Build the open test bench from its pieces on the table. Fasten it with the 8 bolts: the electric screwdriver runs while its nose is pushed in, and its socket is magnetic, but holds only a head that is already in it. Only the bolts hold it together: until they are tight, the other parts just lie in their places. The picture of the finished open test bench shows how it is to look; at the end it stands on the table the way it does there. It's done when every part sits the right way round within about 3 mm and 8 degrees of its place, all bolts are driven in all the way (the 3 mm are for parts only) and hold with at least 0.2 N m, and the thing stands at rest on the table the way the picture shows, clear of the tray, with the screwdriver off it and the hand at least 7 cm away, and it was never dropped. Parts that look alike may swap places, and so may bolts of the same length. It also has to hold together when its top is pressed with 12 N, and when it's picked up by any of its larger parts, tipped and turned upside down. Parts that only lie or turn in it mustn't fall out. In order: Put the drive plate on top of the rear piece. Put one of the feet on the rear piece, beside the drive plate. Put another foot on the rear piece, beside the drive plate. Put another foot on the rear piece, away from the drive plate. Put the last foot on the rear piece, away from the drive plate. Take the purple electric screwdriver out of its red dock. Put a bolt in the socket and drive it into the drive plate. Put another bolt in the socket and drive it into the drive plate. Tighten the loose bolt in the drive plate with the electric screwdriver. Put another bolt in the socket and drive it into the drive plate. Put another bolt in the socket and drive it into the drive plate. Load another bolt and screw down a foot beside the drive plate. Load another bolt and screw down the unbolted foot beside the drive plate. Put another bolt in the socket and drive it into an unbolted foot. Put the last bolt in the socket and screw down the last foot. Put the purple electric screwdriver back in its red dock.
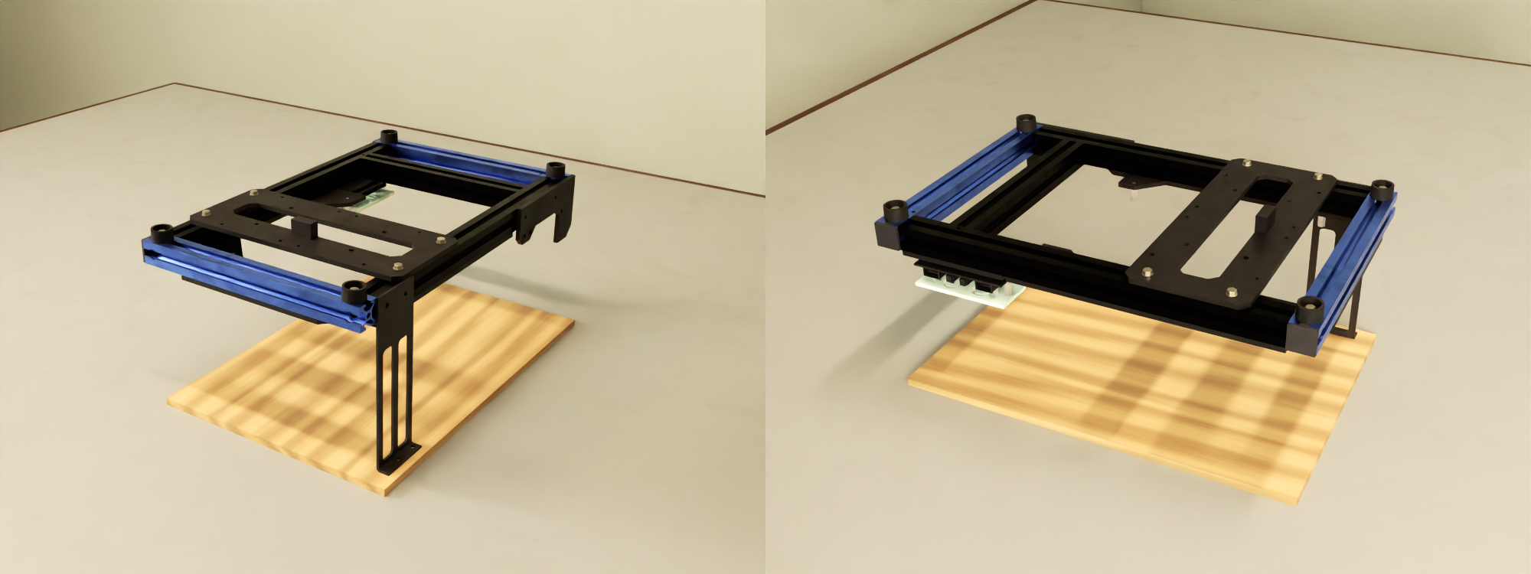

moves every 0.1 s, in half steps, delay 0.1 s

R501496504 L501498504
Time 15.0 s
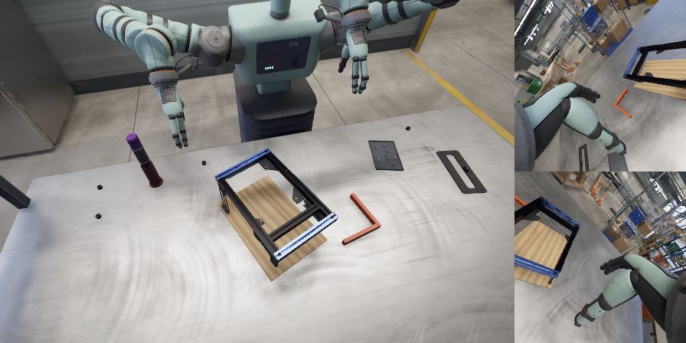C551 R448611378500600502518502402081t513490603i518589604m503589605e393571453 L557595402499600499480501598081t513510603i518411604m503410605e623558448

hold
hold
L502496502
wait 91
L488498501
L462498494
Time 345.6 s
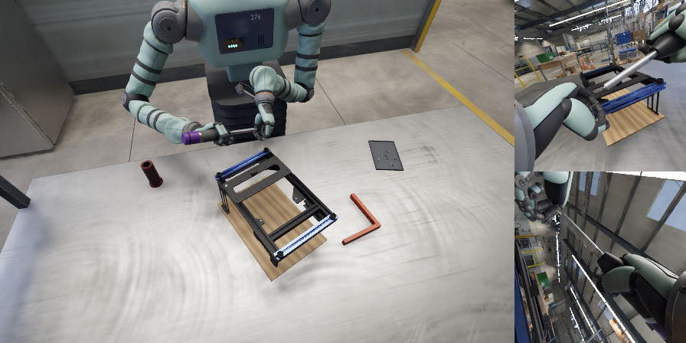C551 R474628374559526423551414510000t531555586i516528562m504527562e384641453 L497647401462581455444519581000t515465590i516455591m506463557e544657484

R505480497495496505500 L575516514505498495500m500499503e568498511
R511474495492494508500m500513485 L587518515505498495500m500500502
R519468494487492513500 L591522514506498492500t500502500m500500502
R529462493481490517500 L589522515506498492500e565488535
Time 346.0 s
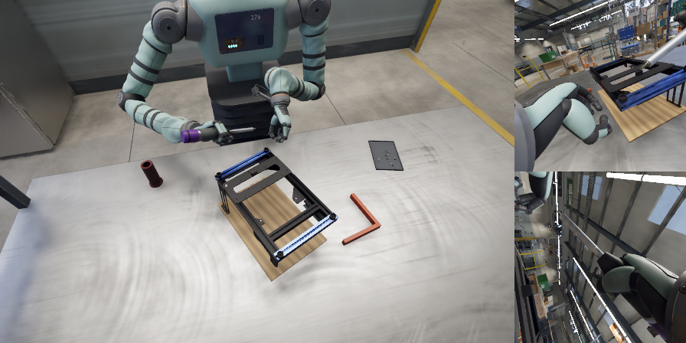C551 R475625373560525424553416514000t531555586i516528562m504527562e382638449 L513651404466584457444518581005t515473590i515448592m505463561e557657488

R538460496480488519500m501513485 L587522515506498492500
R544462494478488521500 L587522515506498492500e569478536
R548464493476486522500 L592522516506496492500
R550466495474484522500 L592522516506496492500
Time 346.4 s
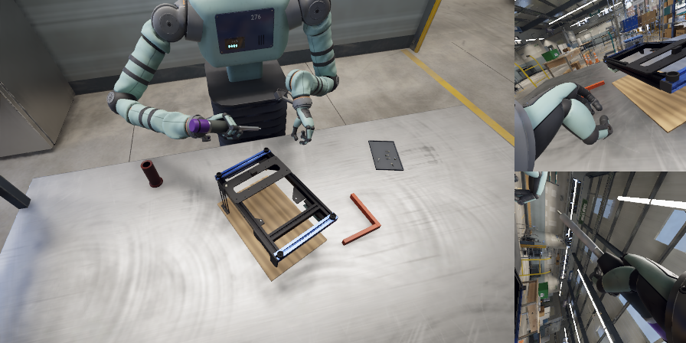C551 R483617370563521425562428531000t531555586i516528562m505527562e382629435 L532657407471588461444517581006t515473590i515448592m505463562e572653496

R550470495475484524500 L589524515506498492500e568464536
R550472495475484526500 L589524515506498492500
R550476495473482527500 L589522515506498492500e561456534
R552482494473482525500 L589522515506498492500
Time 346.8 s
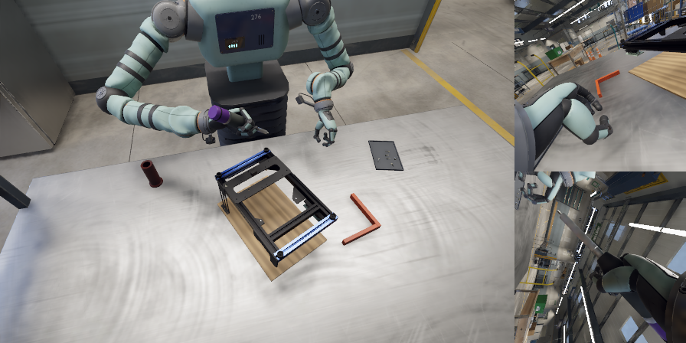C551 R494611368568518429568447552000t531555586i516528562m505527562e385615420 L553662410477591465443516581006t515473590i515448592m505463562e587646505

R552486493475484524500m499512485 L589522515505496493500
R552490493475484526500 L589522513505496493500e547452526
R550494495473484527500 L589522513506498492500
R550498495473484527500 L589522515506498492500
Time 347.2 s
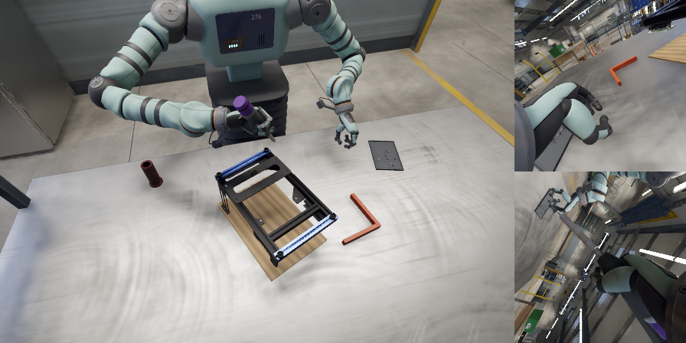C551 R506608366574516434567472569000t531555586i516528562m504527561e393600407 L573668412482593469443516580006t515473590i515448592m505463562e598635512

R550502493475484526500 L589520515506498492500
R548506493475484524500 L587520515506498492500
R544510494477486524500 L587520515506498492500
R538514496480488521500 L587522515506496492500
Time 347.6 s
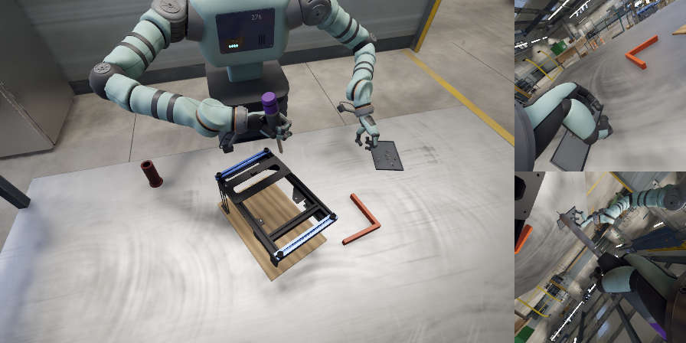C551 R518608364578516440561500579000t531555586i516528562m504527561e405588399 L593674415487596474443515581006t515473590i515448592m505463562e606625516

R528516498485490516500 L585520514505496493500e522466497
R518516500490494510500 L583518512505498493500
R511512502494496508500 L572516511505498493500
R502508502m501512485 L551510509505498495500
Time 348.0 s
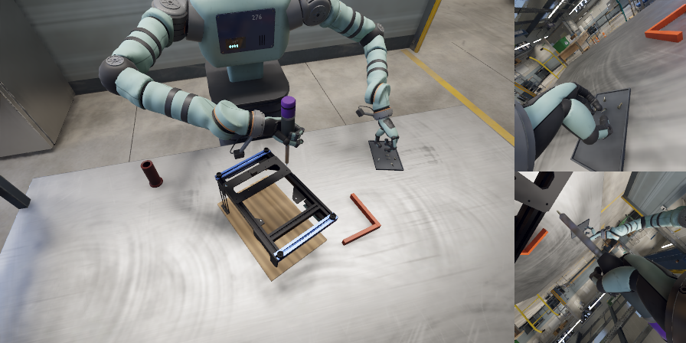C551 R526613363581518444554517583000t531555586i516528562m504527561e414583396 L613679418492597478442514580006t515473590i515448592m505463562e611617516

R498504502 L530504508
L513500503
hold
hold
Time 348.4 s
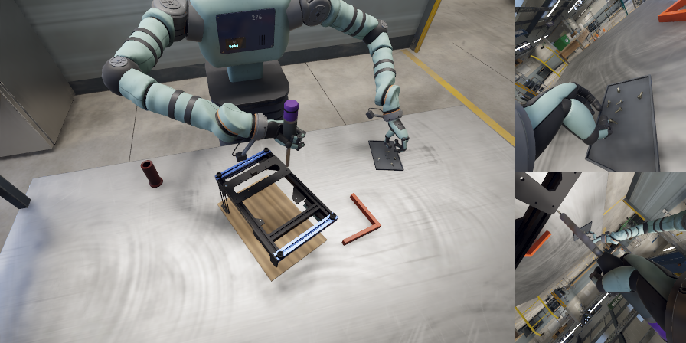C551 R527614363581518444553518583000t531555586i516528562m505527561e416583395 L621681419494598480442513580006t515473590i515448592m505463562e612615515

hold
hold
hold
Rt497505497m499513485
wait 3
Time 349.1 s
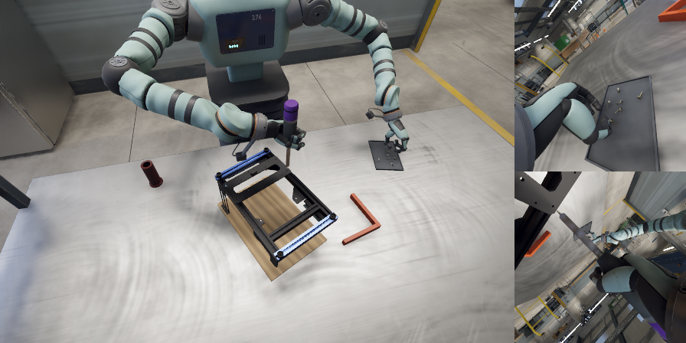C551 R527614363581518444553518583000t531555586i516528562m504527561e416583395 L621681419495598480441513580006t515473590i515448592m505463562e612615515

hold
hold
hold
hold
hold
Rm501513485
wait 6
Rt498505496
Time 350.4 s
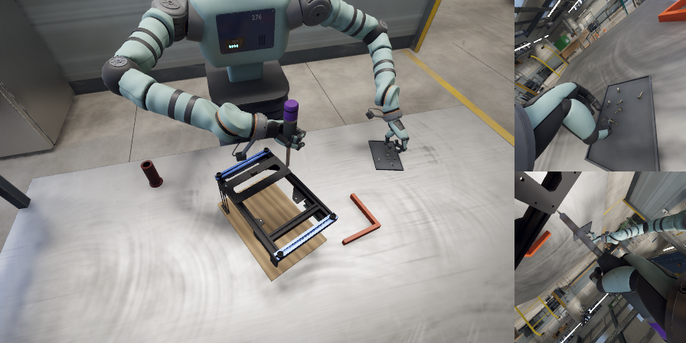C551 R527614363581518444553518583000t531555585i516528562m505527561e416583395 L621682419495598480441513580006t515473590i515448592m505463562e612615515

Rm499512485
hold
hold
Rt498505498
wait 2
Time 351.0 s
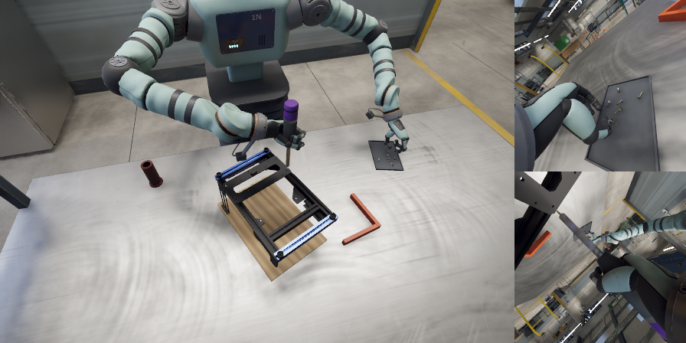C551 R527614363581518444553518583000t531555585i516528562m504527561e416583395 L621682419495598480441513580006t515473590i515448592m505463562e612615515

hold
hold
Rm501513485
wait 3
Ri502509482
hold
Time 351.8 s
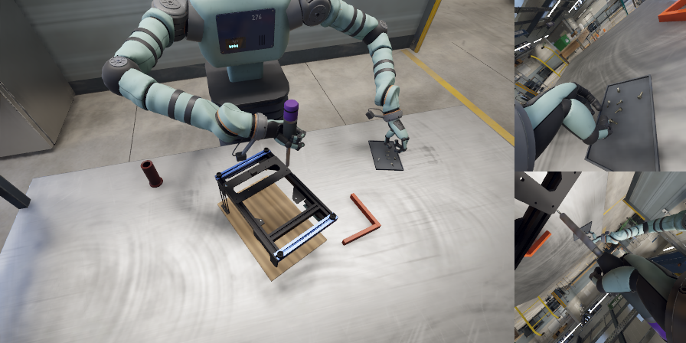C551 R527614363581518444553518583000t531555586i516528562m505527561e416583395 L621682419495598480441513580006t515473590i515448592m505463562e612615515

hold
hold
Rm499513485
hold
R497498503
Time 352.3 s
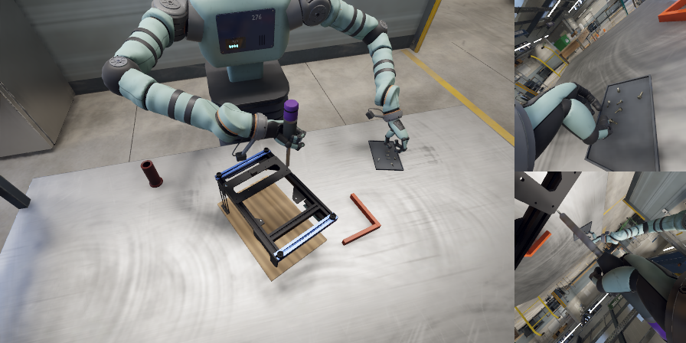C551 R527614363581518444553518583000t531555586i516528562m505527561e416583395 L621682419495598480441513580006t515473590i515448592m505463562e612615515

R497500503
R497502503t498506496
R497504503
R498504500
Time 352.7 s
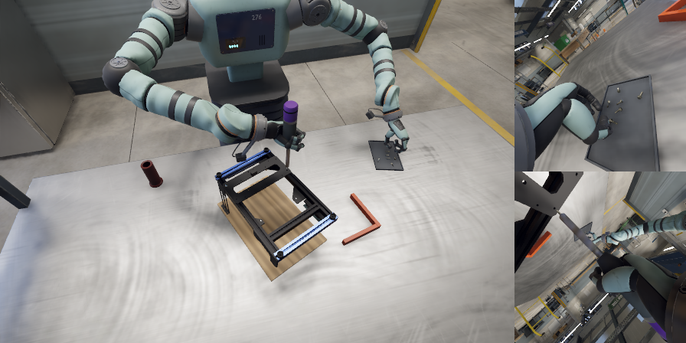C551 R527616363581518444553518583000t531555585i516528562m504527561e415584396 L621682419495598480441513580006t515473590i515448592m505463562e612615515

R498502500
R497500503 L498496502
R497500503m501513485
R497500503
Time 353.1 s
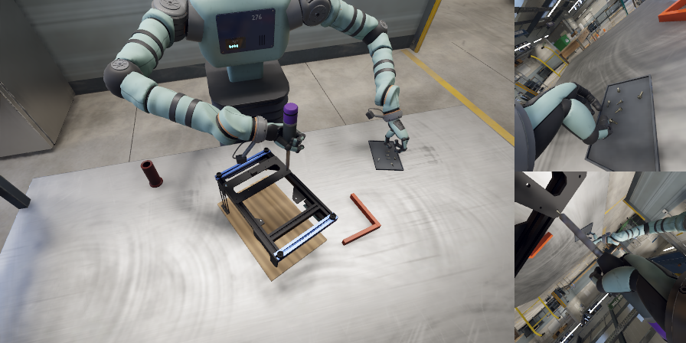C551 R527617363581518444553518583000t531555585i516528562m504527561e416585396 L621682419495598480441513580006t515473590i515448592m505463562e612615515

R497502503
hold
Rt497506497
hold
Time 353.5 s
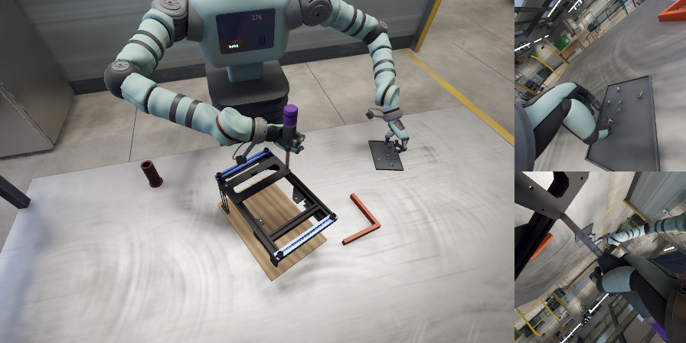C551 R527618362581518444553518583000t531555585i516528562m505527562e416586396 L621682419495598480441513580006t515473590i515448592m505463562e612615515

hold
Ri501509482e502510502
Rm499513485
hold
hold
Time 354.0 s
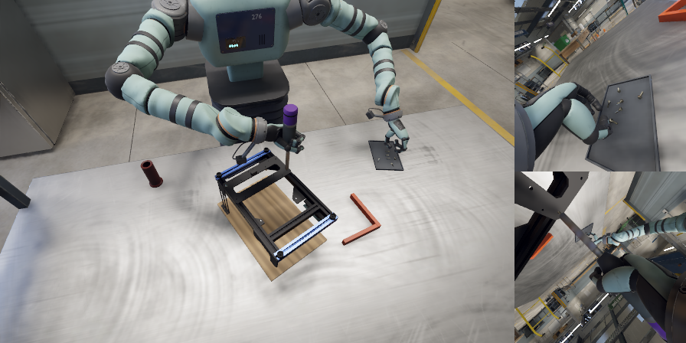C551 R526618363581518444553518583000t531555586i516528562m505527561e415587396 L621681419495598480442513580006t515473590i515448592m505463562e612615515

hold
hold
hold
hold
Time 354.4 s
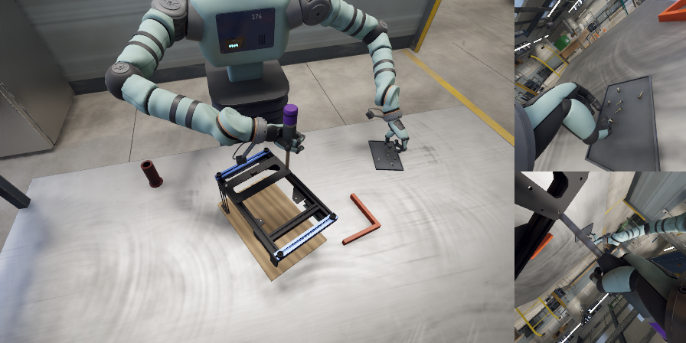C551 R527618363581518444553518583000t530555586i516528562m504527561e415587396 L621682419495598480441513580006t515473590i515448592m505463562e612615515

Ri502509482
hold
Rm501512485
hold
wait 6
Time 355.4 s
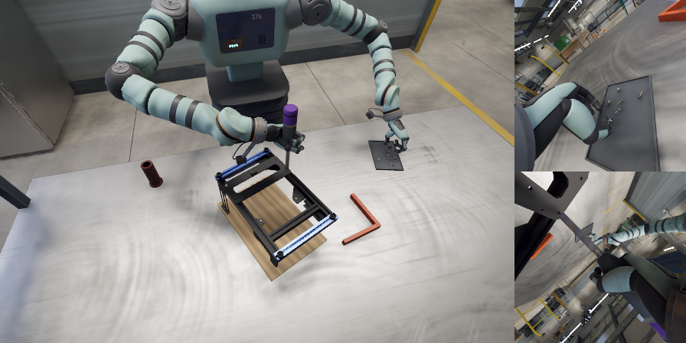C551 R527618363581518444553518583000t530555586i516528562m505527561e415587396 L621682419495598480441513580006t515473590i515448592m505463562e612615515

hold
hold
hold
Ri502509482
Rm500512485
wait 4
Rm499513485
R498494502
hold
R498496500t498507496
R496498501
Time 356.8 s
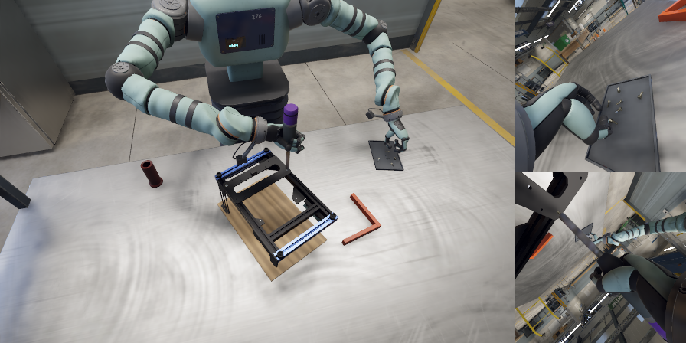C551 R527617363581518444553518583000t531555586i516528562m504527561e416587396 L621682419495598480441513580006t515473590i515448592m505463562e612615515

R497500503
hold
R498498502m500512485
R498500502i503509482
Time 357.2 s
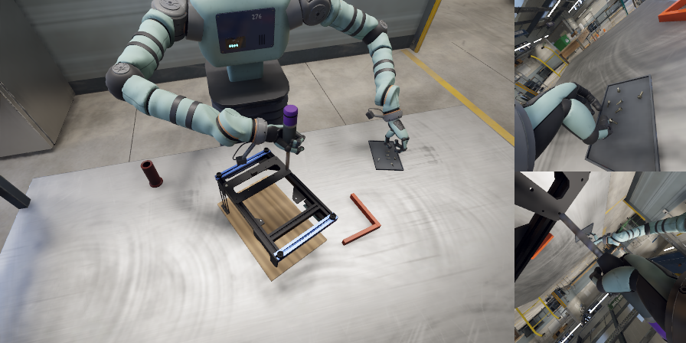C551 R527618362581518444553518583000t531555586i516528562m504527561e416588396 L621681419495598480441513580006t515473590i515448592m505463562e612615515

R497500503
Rm501513485
hold
hold
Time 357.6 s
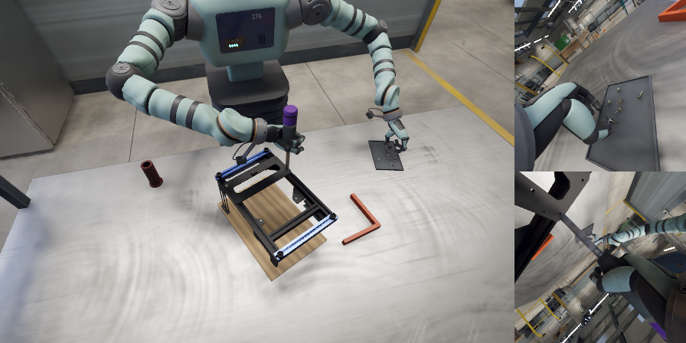C551 R527618363581519444553519583000t531555586i517528562m505527561e416587396 L621681419495598480442513580006t515473590i515448592m505463562e612615515

hold
Ri502509482
hold
hold
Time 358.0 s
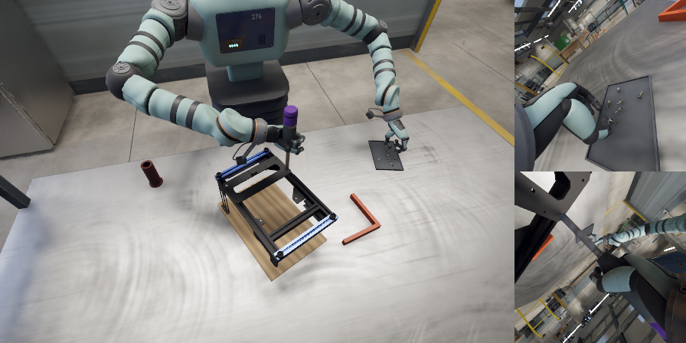C551 R527618363581519444553519583000t531555586i517528562m505527561e416587396 L621681419495598480441513580006t515473590i515448592m505463562e612615515

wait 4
Rt498506495
Rm499513485
hold
hold
Rt498505497i501509482
hold
hold
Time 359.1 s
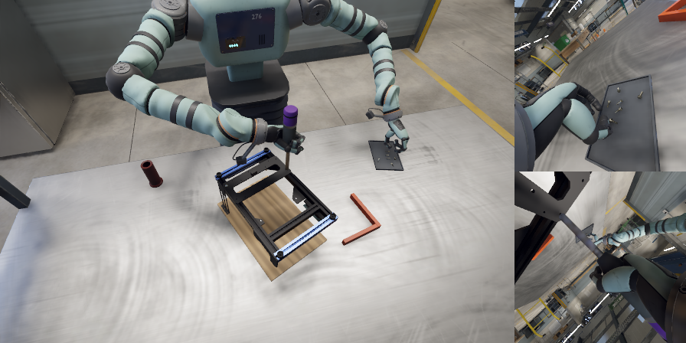C551 R527619363581519444553518583000t531556584i516528562m504527561e416587396 L621681419495598480441513580006t515473590i515448592m505463562e612615515

Rt497505498
Rm501513485
hold
hold
hold
hold
Ri502509482
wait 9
Rt498505497m500513485
hold
hold
hold
R498502502
R498504500
R498504500i503509482
R498504500
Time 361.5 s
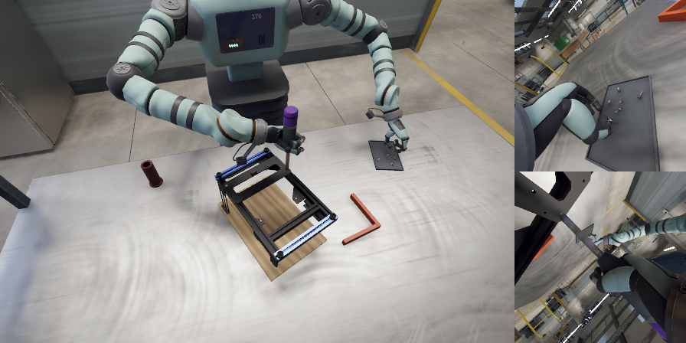C551 R527619362581519444553518583000t531555586i516528562m505527561e416588396 L621681419495598480442513580006t515473590i515448592m505463562e612615515

R498504500
hold
hold
R498502502
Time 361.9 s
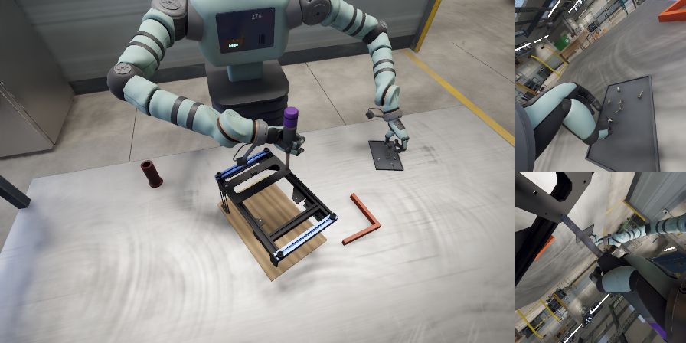C551 R527619362581519445553518583000t531555586i517528562m505527561e416588396 L621681419495598480442513580006t515473590i515448592m505463562e612615515

Ri502509482
Rm499513486
hold
hold
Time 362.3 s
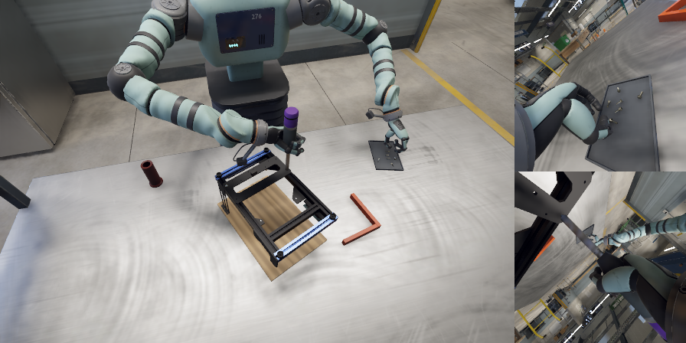C551 R527620362581520445553518583000t531555586i516528562m504527561e416588396 L621681419495598480441513580006t515473590i515448592m505463562e612615515

hold
hold
Rm501512485
hold
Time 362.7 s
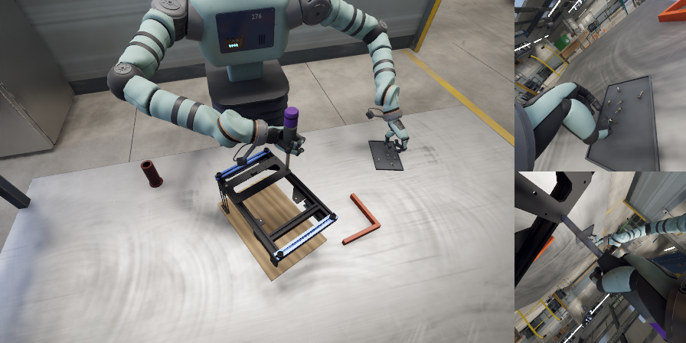C551 R527620362581520445553518583000t531555586i516528562m504527562e416588396 L621681419495598480441513580006t515473590i515448592m505463562e612615515

Re498524502
hold
R498502500
hold
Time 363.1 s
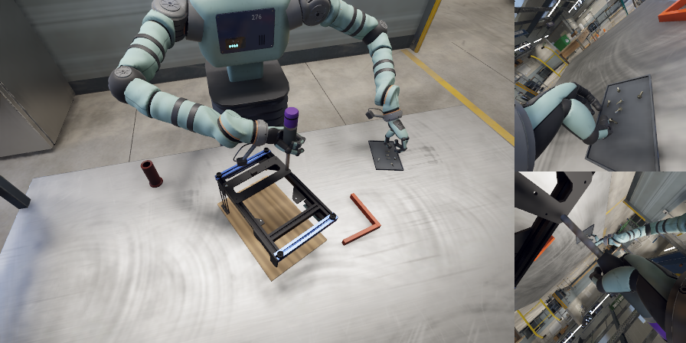C551 R527620362581520445552519583000t531555586i516528562m505527561e416590396 L621681419495598480441513580006t515473590i515448592m505463562e612615515

hold
hold
hold
hold
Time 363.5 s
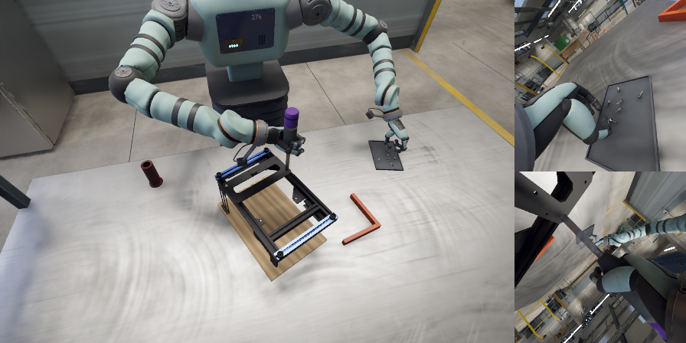C551 R527620362581520445552519583000t531555586i516528562m505527562e416590396 L621681419495598480441513580006t515473590i515448592m505463562e612615515

hold
hold
Ri501509482
R496502501
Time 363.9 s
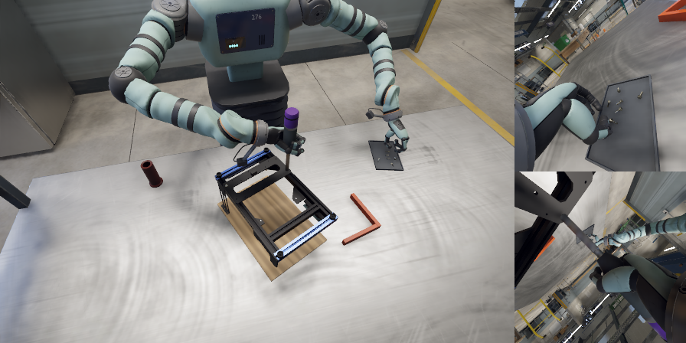C551 R527620362581520445552518583000t531555586i516528562m505527562e416590396 L621681419495598480441513580006t515473590i515448592m505463562e612615515

hold
hold
hold
R498502500
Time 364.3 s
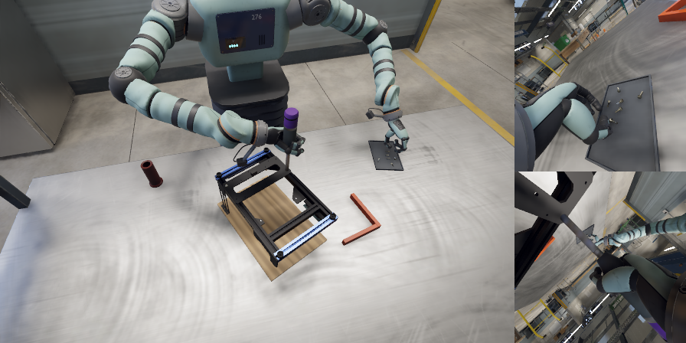C551 R527620362581519445553518583000t531555586i516528562m505527561e416590396 L621681419495598480441513580006t515473590i515448592m505463562e612615515

Ri502509482
hold
hold
hold
